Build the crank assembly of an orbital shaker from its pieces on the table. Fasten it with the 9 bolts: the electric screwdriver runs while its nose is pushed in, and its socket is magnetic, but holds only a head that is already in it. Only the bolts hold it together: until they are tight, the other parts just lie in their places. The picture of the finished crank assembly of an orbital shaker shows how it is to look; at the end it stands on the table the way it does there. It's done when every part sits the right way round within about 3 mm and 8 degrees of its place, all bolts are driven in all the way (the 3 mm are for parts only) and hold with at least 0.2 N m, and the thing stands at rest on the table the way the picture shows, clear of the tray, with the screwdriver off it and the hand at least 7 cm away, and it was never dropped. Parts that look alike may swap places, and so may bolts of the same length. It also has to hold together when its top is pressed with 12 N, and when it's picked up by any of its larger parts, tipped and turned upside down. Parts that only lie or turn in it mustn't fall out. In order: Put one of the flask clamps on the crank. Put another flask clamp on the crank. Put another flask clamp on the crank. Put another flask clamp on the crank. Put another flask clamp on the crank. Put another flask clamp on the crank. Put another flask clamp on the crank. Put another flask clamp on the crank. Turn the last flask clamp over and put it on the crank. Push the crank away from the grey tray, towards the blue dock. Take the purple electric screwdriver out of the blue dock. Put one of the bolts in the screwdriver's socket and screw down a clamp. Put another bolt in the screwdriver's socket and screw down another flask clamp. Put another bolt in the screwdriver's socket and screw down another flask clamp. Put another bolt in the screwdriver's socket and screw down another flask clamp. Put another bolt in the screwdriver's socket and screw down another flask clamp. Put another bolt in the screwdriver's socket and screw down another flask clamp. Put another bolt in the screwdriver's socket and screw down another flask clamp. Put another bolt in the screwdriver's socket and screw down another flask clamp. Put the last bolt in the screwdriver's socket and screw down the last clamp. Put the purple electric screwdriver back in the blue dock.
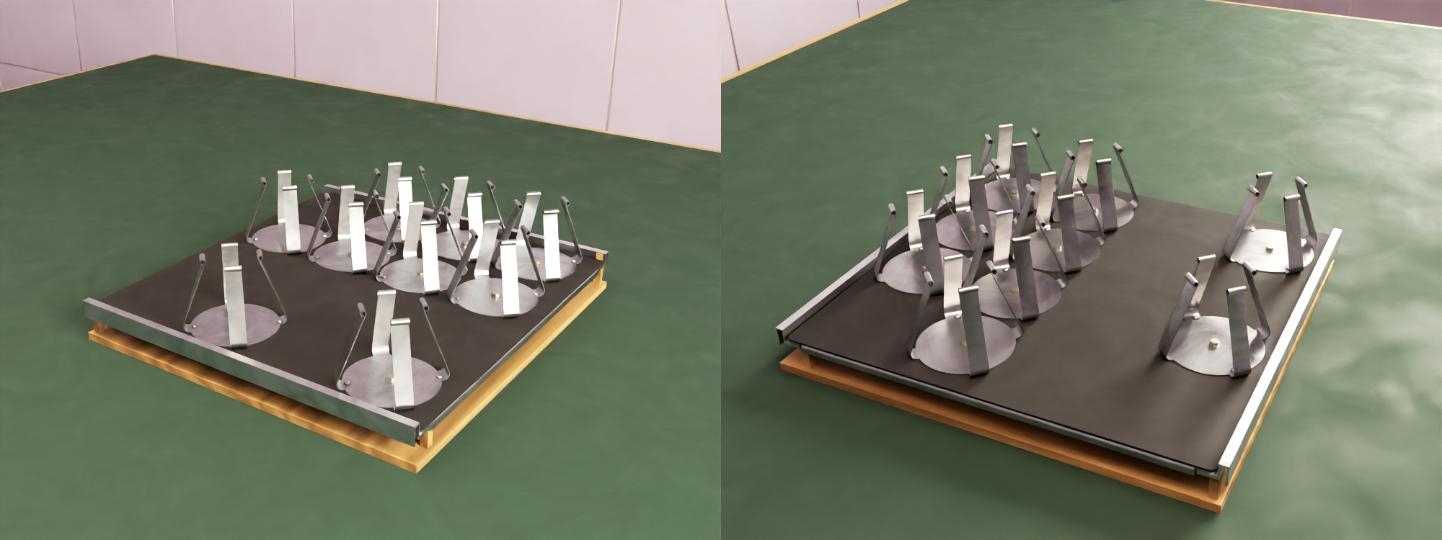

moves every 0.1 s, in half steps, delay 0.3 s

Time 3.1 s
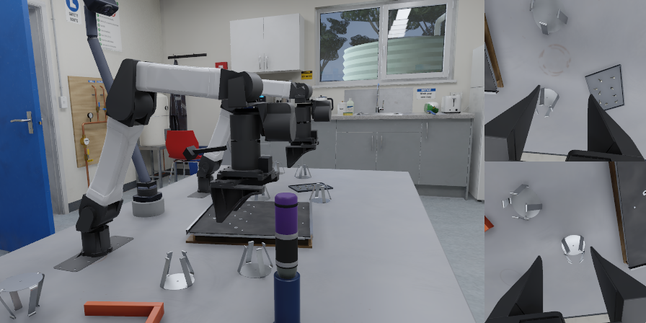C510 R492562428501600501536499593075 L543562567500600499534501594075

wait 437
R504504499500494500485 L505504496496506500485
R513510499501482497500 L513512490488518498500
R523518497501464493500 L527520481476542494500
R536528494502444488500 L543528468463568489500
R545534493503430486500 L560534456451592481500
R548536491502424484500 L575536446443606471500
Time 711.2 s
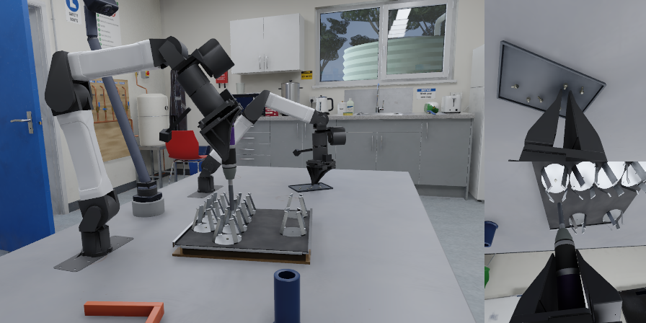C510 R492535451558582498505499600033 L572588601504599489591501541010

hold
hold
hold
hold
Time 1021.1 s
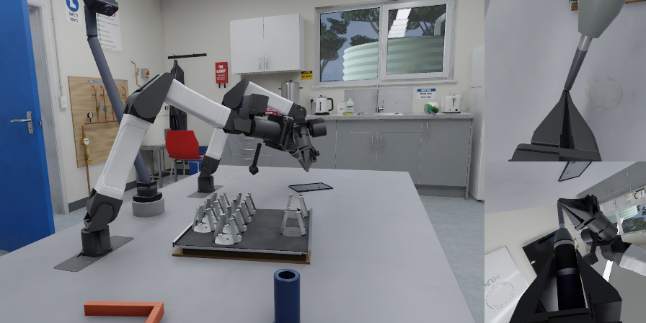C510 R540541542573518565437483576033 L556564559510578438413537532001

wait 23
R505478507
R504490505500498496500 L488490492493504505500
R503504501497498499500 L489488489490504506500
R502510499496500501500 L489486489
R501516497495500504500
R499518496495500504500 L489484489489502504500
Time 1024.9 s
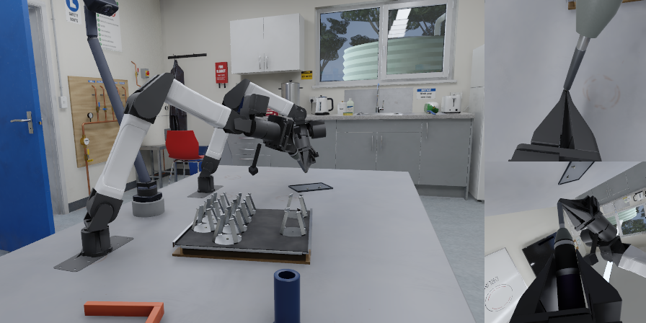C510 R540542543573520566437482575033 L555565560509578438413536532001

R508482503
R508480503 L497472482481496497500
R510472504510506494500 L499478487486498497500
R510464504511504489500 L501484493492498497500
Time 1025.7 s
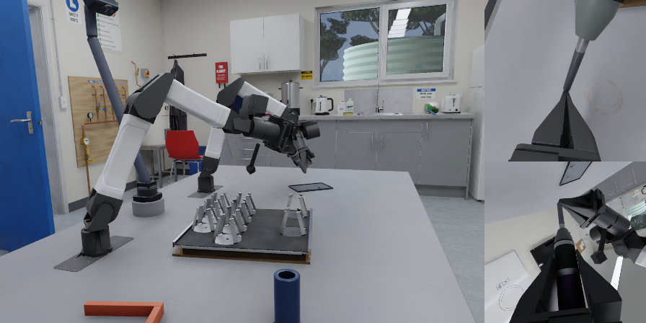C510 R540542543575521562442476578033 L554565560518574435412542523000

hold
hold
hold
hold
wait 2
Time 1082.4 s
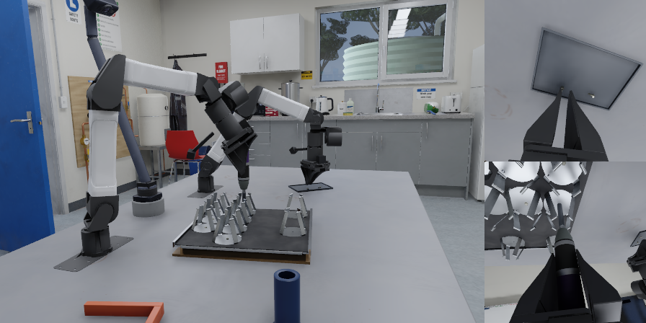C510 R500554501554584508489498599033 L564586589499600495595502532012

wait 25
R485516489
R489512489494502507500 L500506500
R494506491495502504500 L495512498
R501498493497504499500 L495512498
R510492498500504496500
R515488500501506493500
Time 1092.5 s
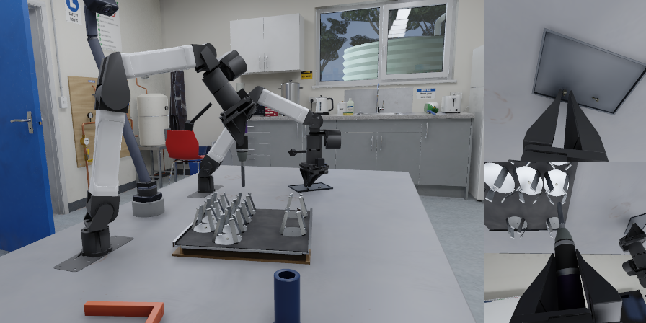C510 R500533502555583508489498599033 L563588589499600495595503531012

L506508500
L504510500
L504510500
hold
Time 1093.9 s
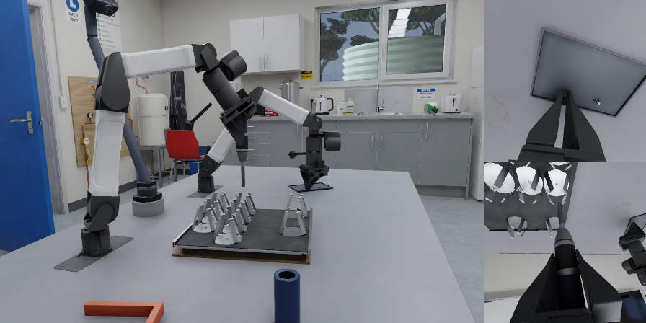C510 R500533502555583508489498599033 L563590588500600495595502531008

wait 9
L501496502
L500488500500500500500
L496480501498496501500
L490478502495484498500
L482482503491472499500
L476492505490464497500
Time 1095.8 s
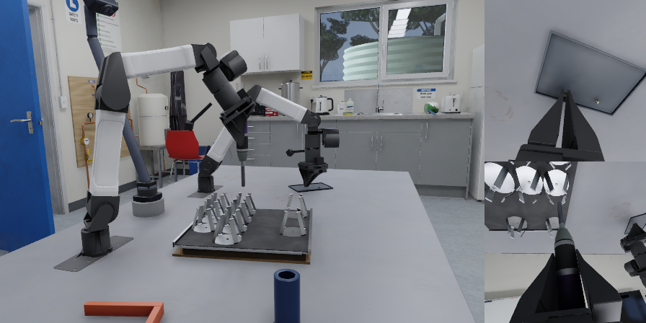C510 R500533502555583508489498599033 L561587590500600493592502538006

L505514496
hold
hold
hold
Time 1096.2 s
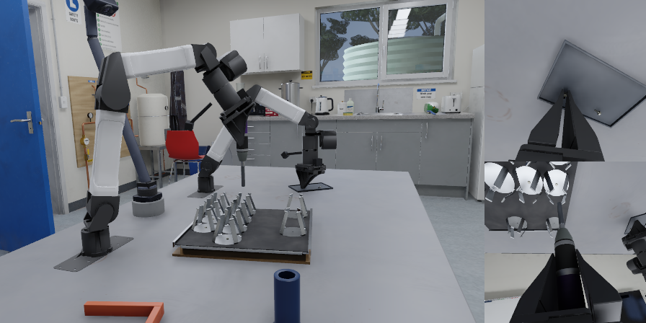C510 R500533502555583508489498599033 L559589590500600491588504547006

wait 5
L503506497499498498505
L499504498501500502500
L496502501
L501500502501502502500
L503494501
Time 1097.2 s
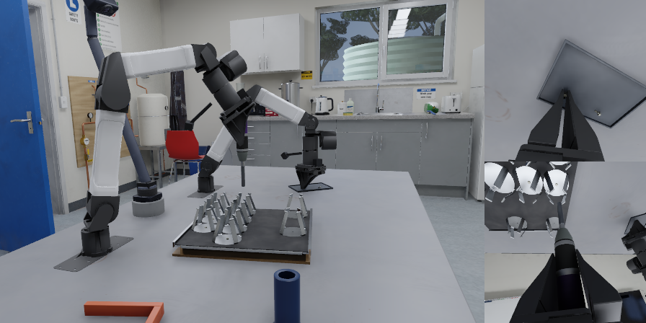C510 R500533502555583508489498599033 L559590590501600491588504548006

L504484500500502500500
L505472496499502498500
L503464490495502498500
L506460483491500495500
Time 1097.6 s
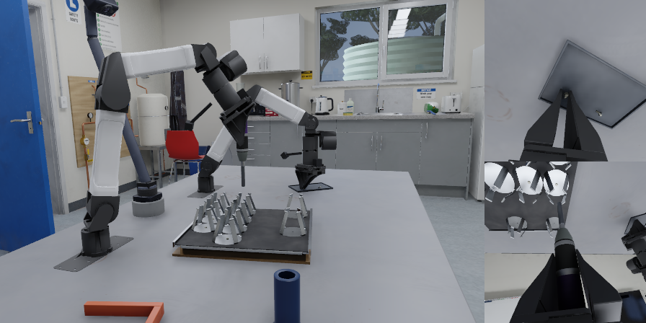C510 R500533502555583508489498599033 L558590590500600491588504548011

L511466478491500493500
L513480480491500493500
L509494484
L504504488
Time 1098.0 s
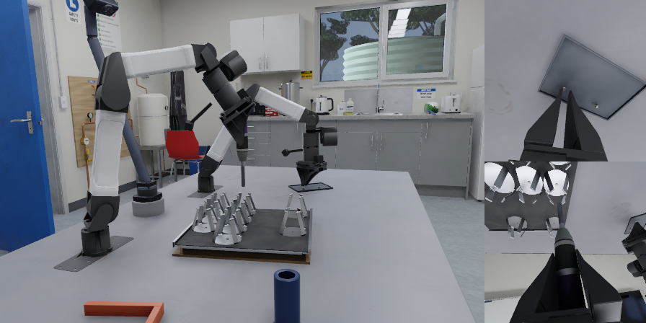C510 R500533502555583508489498599033 L560585589502599490588503547011

L501504493
hold
hold
hold
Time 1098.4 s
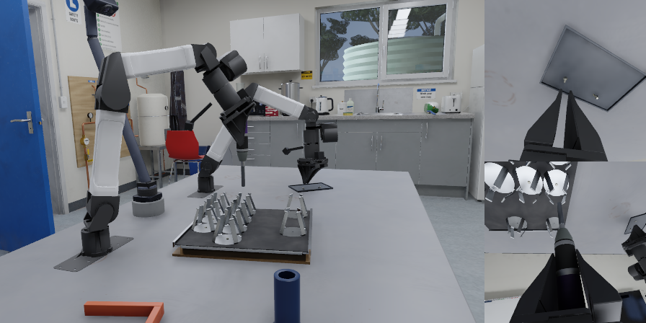C510 R500533502555583508489498599033 L561584587504599487588503547011

hold
hold
hold
hold
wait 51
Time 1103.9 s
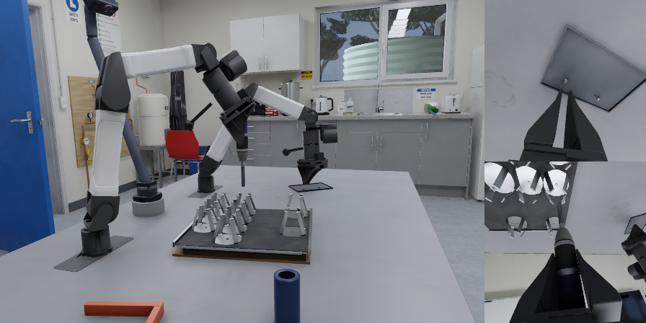C510 R500533502555583508489498599033 L561584587504599487588502547011

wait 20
L501502497
L502508499
L501514502
L501518504
L503516503
hold
hold
hold
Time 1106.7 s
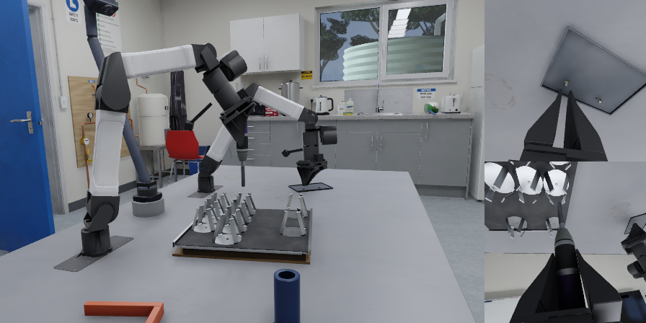C510 R500533502555583508489498599033 L560586587504599487588503547011

hold
hold
L502502499
hold
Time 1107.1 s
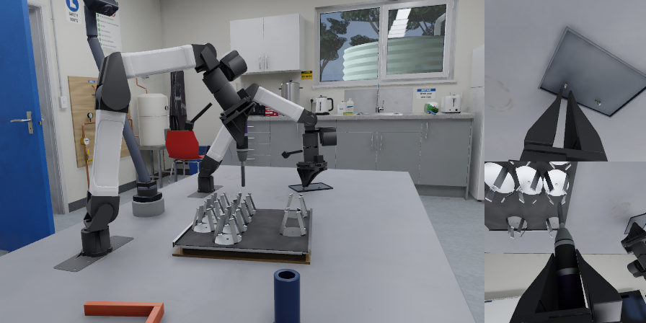C510 R500533502555583508489498599033 L561587588505599487588502548011

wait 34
L503506497
L502508495
L500514496
L500516496
L500516496
L503514497
L503512497
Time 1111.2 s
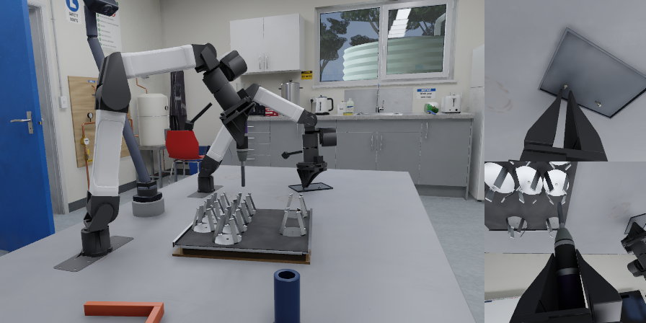C510 R500533502555583508489498599033 L560588587504599487588502547011

L503512497
hold
hold
L503506497
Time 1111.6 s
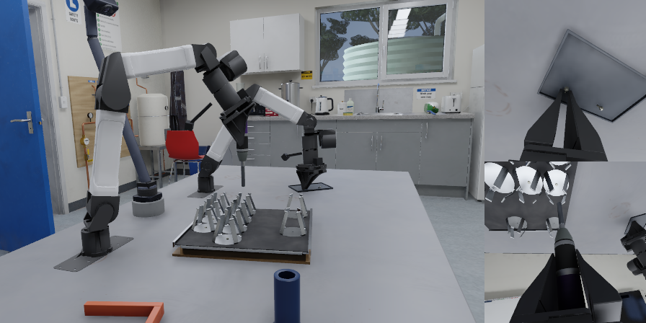C510 R500533502555583508489498599033 L560590587504599487588502547011

L503504497
hold
L502504495497500499489
hold
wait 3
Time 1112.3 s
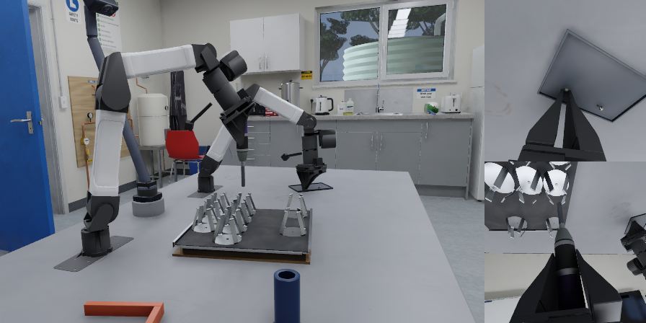C510 R500533502555583508489498599033 L560590587505599487588502547001

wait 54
R509494501
R516496509504500494500
R527500519507498491500
R548504539513494484500 L501502497
R570506562521490477500 L501498497
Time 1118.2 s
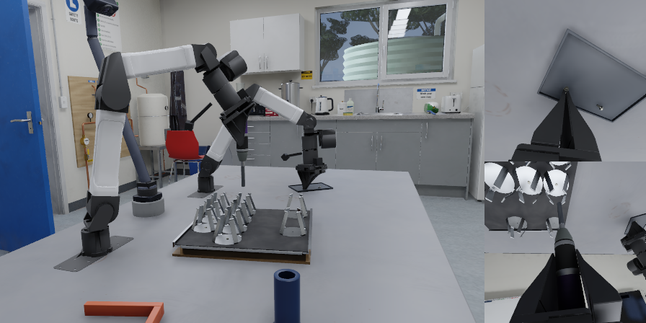C510 R500533502555583508490498599033 L560590587505599487588502547001

R596504584530486467500 L501490497500500500500
R618500601537482457500 L501480502
R632492615542476449500 L497466499498496501500
R639482625546472443500 L490456491493490503500
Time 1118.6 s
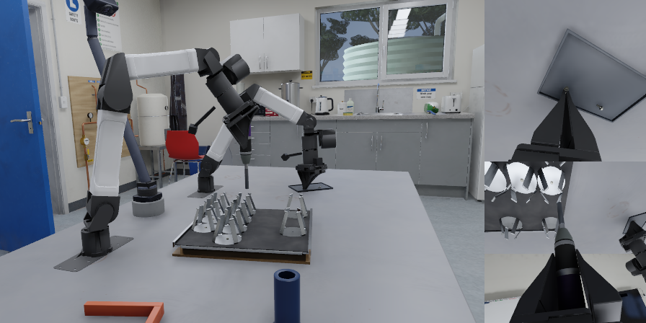C510 R503536505556582511488495599033 L560589587505599487588502547001

R639470632549468435500 L483456479485470506500
R636458635551464428500 L477466468478446509500
R630450631552460421500 L472480457470418516500
R622442626552458415500 L468490448463396521500
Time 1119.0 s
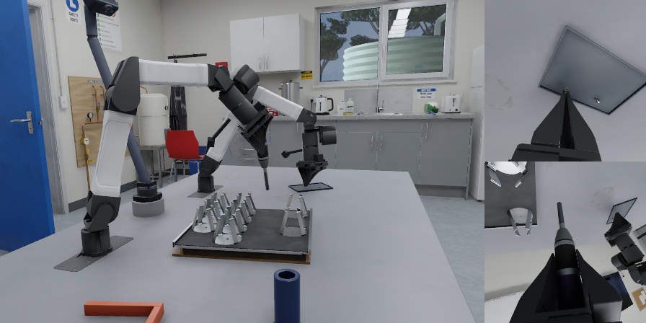C510 R517542517565571527478484596033 L561585587506599486587501548001

R602436614548460416500 L469492439457380528500
R578430602542466423500 L475490432454372531500
R558422580534476435500 L485482426451368535500
R548422554 L495476424448368538500
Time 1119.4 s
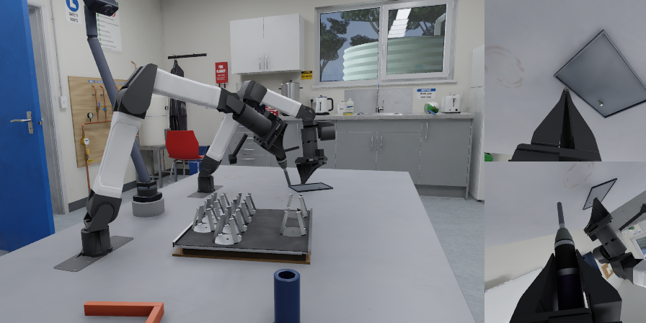C510 R532546532573548548459475588033 L557583583506597477567513573001

L506468424446368543500
R525438520514496471500 L515460429444370548500
R517446515 L523454433444374553500
L527448439441378558500
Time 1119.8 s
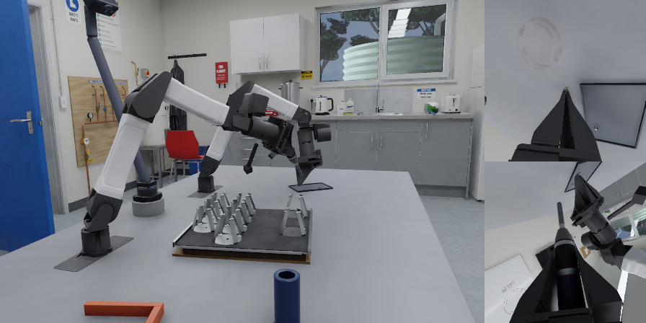C510 R539544542576526560445475580033 L553582575509592462512537592001

L530442445442384560500
L531440453442392560500
L527442459450410552500
R511460511509498486500 L520446464459432542500
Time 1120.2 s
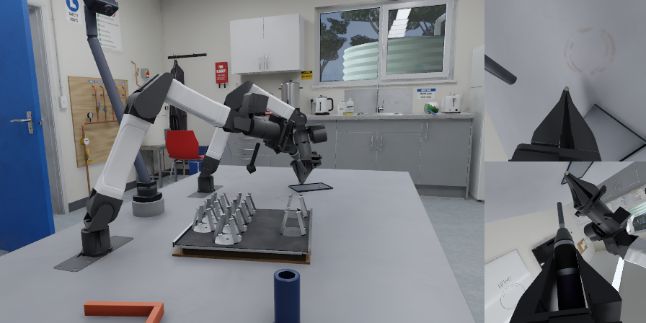C510 R540542542576522561443476579033 L554577568514584448452552571001

L512456471471454529500
L504466477480472521500
L499476486
hold
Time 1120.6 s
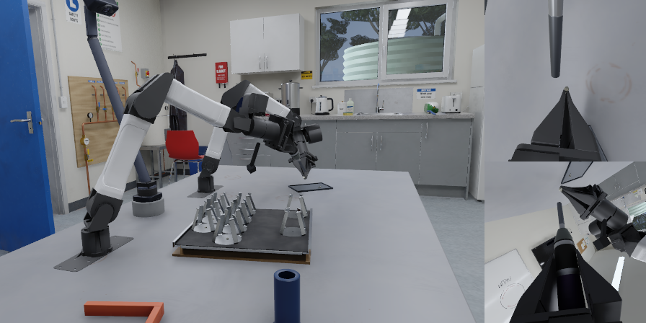C510 R540542542576521561443477579033 L556571563518576437418547533001

hold
L499494496
hold
hold
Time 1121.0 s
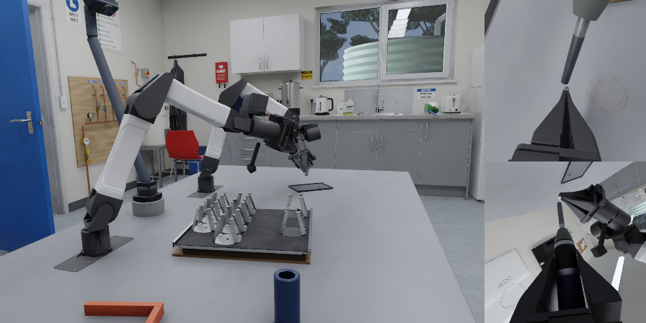C510 R541542543576521561443476579033 L556568561519573435413543523001

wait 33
L500494496
L506490493
L510486492
L508480493
L501480493
hold
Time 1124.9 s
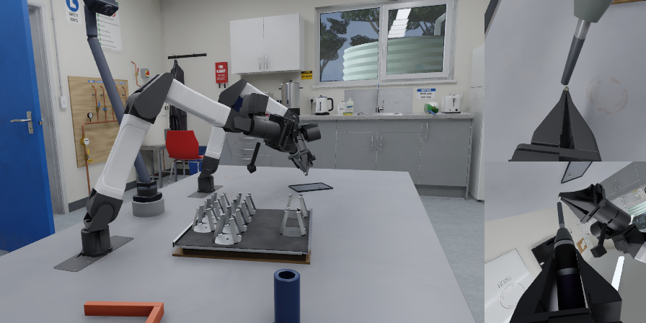C510 R541542543576521561443477579033 L556568561519573435413543523001

hold
L494492496
hold
hold
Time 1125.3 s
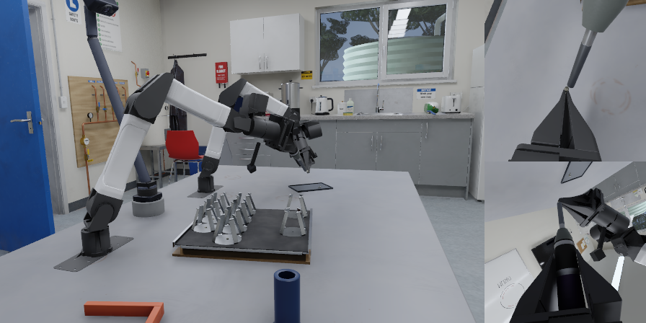C510 R541542543576521561443477579033 L557566560520573435413544523001

hold
hold
hold
hold
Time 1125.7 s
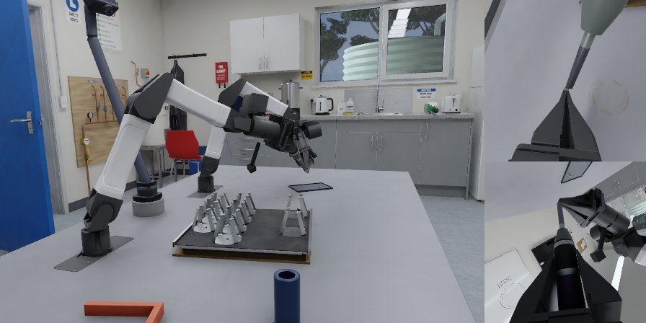C510 R541541543576521561443477579033 L557565560519573435413543523001

hold
hold
hold
hold
hold
hold
hold
L497496497
L495498498
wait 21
L499494496
L496494495
L495492493
R506466509 L494490491496500501500
R503470507508498488500 L494488491494500500500
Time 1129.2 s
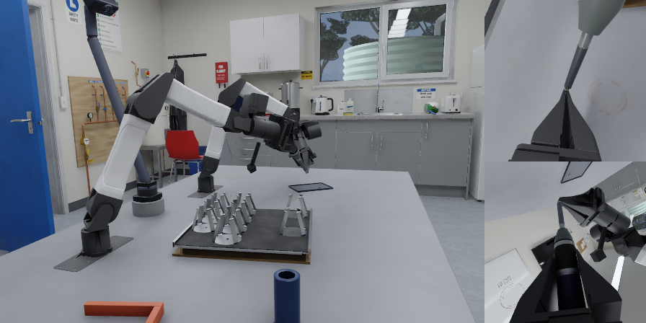C510 R541541543576521561443477579033 L556566560519573434412543523001

R503476507507498491500 L492486490490502502500
R500480506505498491500 L490482487488502503500
R500484506501494493500 L489478483490506506500
R499486507501492491500 L486476482490510508500
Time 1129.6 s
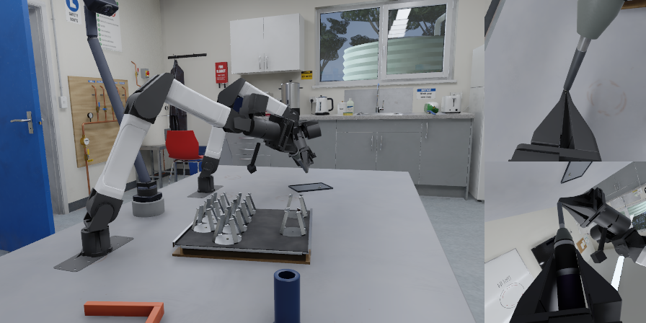C510 R541542543576521561443477579033 L556565559519573434412543523001

R499488507498490490500 L485476480491512510500
R496492506496488489500 L482480481493514514500
R496492506496486489500 L480482482493516516500
R494492507496486489500 L479482485493516516500
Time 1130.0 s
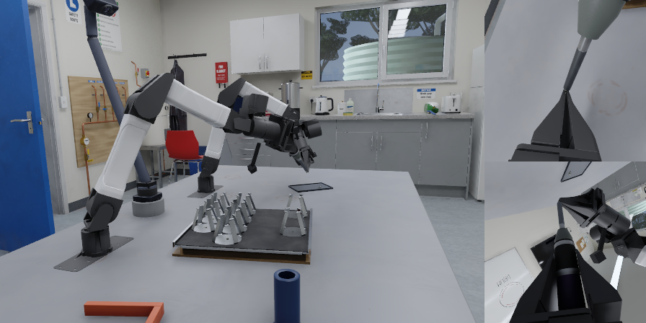C510 R541541542576520562442477579033 L556565559518574435413542524001

R494492507494486490500 L477484486495516515500
R494492507494486491500 L477484486495516515500
hold
R497490508499490492500 L480488489494508511500
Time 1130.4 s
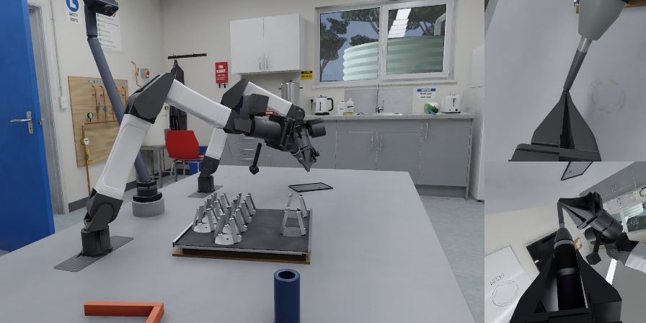C510 R541541542575519564439482577033 L557564558512576436412538529001

R499482507501492491500 L485494495497504508500
R502474506504494490500 L489500500500502504500
R502472506
hold
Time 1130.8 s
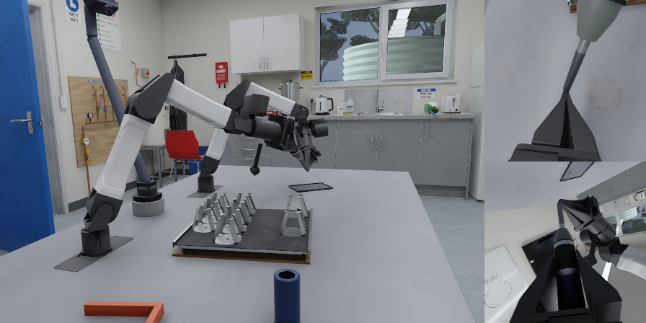C510 R541541542573519565436485576033 L556564558507577437413536534000

hold
R501472508504496490500
L493498499
hold
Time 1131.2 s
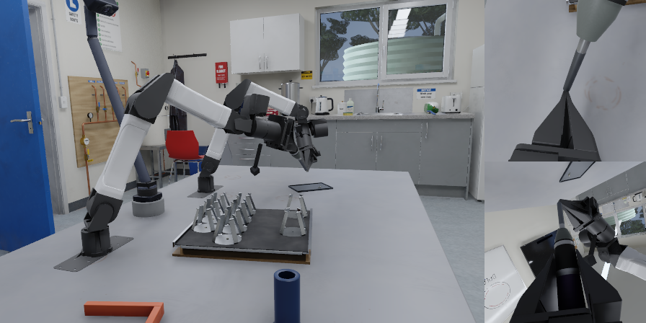C510 R541541542573519566436485575033 L556564559507578438413535534000

hold
hold
hold
hold
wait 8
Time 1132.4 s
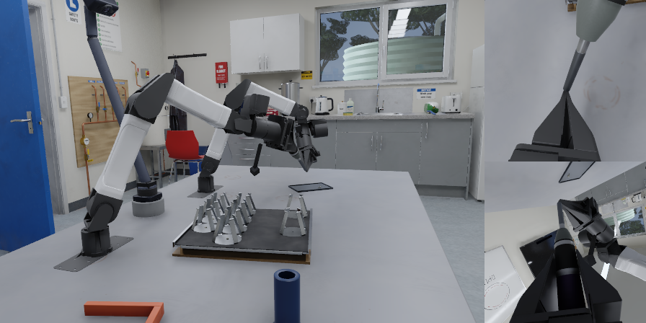C510 R541541542572519566435485575033 L556564559507578438413535534000

hold
hold
hold
hold
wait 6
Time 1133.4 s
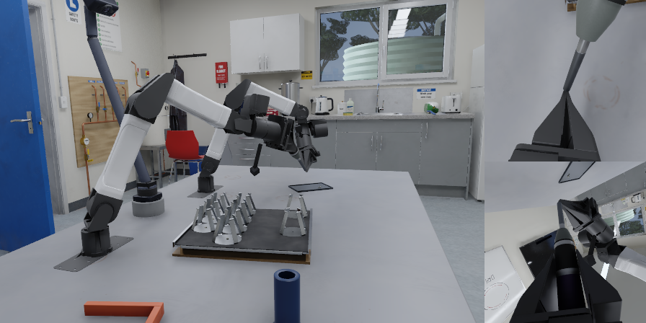C510 R540541542572519567435486575033 L556565559507578438413535534000

hold
hold
hold
L496496495
hold
hold
hold
hold
L496496495
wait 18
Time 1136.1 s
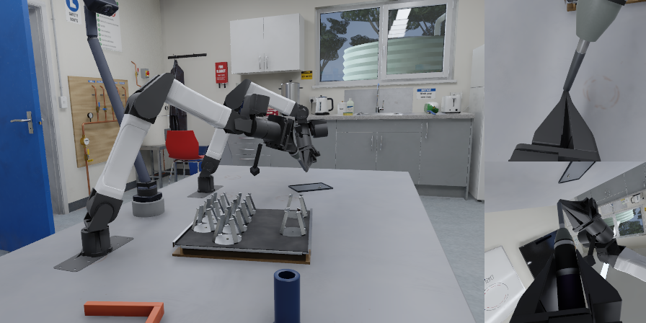C510 R540541542572519567435486574033 L556565559506578438413534534000

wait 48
L496496495496502501516
hold
hold
hold
hold
